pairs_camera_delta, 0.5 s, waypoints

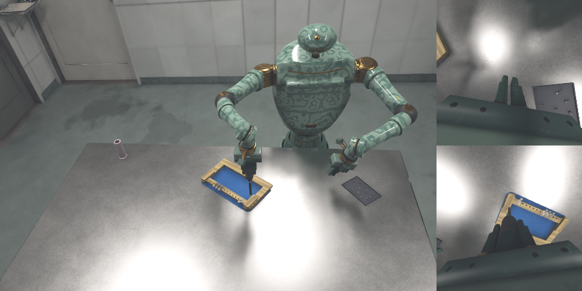R 131 108 1474, 11 75 66, -99 1 15, 35. L 519 124 1589, -25 56 79, 97 13 22, 8. Base. Camera 1282, -11 -74 -66

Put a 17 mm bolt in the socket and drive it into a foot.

R: position x=+0 y=-1 z=-1 grip=-10 | L: position x=+33 y=+15 z=-10 rotation rx=+3.9 ry=-15.7 rz=-28.9 grip=+1 | base forward=+0 left=+0 turn_left=+0.0
